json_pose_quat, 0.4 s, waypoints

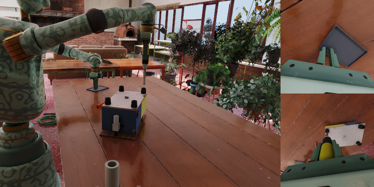R 640 -239 326, 0 0 -100, -49 -87 0, 33. L 500 310 27, 0 -1 -100, 57 82 -1, 13. Base. Camera 182 -1217 459, 39 87 -29, 92 -40 4
{"right": {"position": [0.640, -0.239, 0.326], "rotation": [0.000, 0.967, -0.254, -0.001], "gripper": 0.033}, "left": {"position": [0.500, 0.310, 0.027], "rotation": [0.000, 0.301, 0.953, -0.004], "gripper": 0.013}, "base": [0.000, 0.000, 0.000]}

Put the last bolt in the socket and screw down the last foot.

{"right": {"position": [0.640, -0.239, 0.327], "gripper": 0.022}, "left": {"position": [0.500, 0.310, 0.013], "rotation": [-0.002, 0.314, 0.950, 0.002]}}
